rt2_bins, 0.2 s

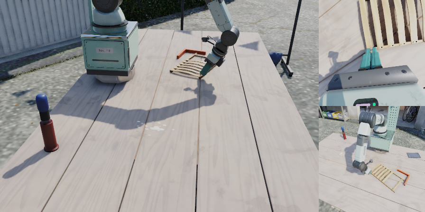R 434 9 35, -45 19 -87, 40 92 0, 6. Camera 402 -1425 634, -11 87 -48, 99 13 0

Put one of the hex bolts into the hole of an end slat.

0 127 127 126 128 128 128 245
